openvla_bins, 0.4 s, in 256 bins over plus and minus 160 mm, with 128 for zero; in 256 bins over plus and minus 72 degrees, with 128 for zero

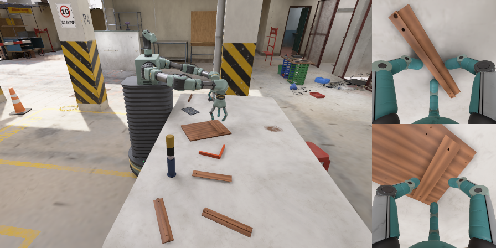R 233 -46 1403, -3 88 47, 95 -12 29, 64, tips 0 -40 147, 34 20 147, -35 20 147. L 283 -240 1951, 2 88 48, 94 -18 29, 47, tips 0 31 133, 27 -16 133, -27 -16 133. Base. Camera 702, 0 -88 -47

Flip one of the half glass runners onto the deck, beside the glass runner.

128 128 128 128 128 128 115 128 128 128 128 128 128 128 128 128 128 129 129 128 128 128 80 128 128 128 126 129 127 130 129 127 128 128 128
